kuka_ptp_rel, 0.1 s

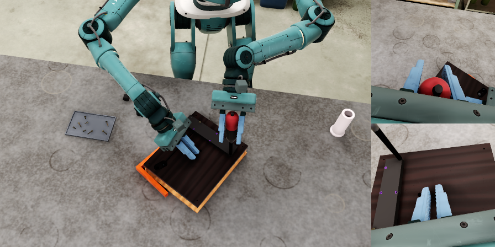R joints 71 43 -77 77 -82 46 -31, 625 -162 834, 41 58 -71, 82 -58 0, 11. L joints 88 2 -80 67 -141 65 51, 674 -73 988, 80 -17 -58, -28 -95 -10, 34. Torso joints 297. Base. Camera 1154 -239 1830, -54 6 -84, 10 100 0

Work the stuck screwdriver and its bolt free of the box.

R: PTP_REL {A1 -0.11, A2 -0.17, A3 -0.26, A4 -0.13, A5 -0.40, A6 -0.20, A7 0.16}
L: GRIP(10.3)
